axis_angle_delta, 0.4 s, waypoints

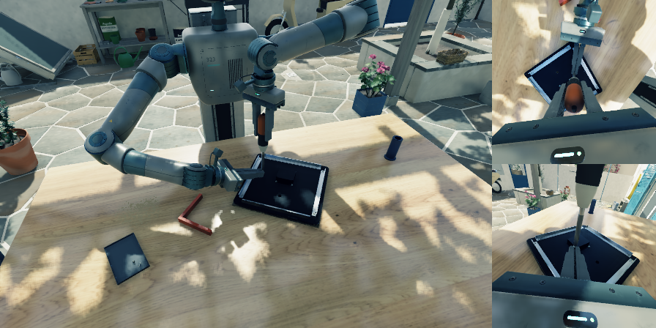R 523 34 80, -23 90 -37, 97 25 0, 2. L 522 44 250, 0 1 -100, -84 -54 0, 36. Base. Camera 1224 -180 743, -74 17 -64, 25 97 -3

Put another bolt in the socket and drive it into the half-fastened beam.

right position: 0.0 0.0 0.1; rotation: 0.99 0.11 0.00 0.2; gripper: 0.0
left position: -0.2 0.1 -0.1; rotation: -0.01 0.00 -1.00 46.0; gripper: 0.0
base: 0.0 0.0 0.0
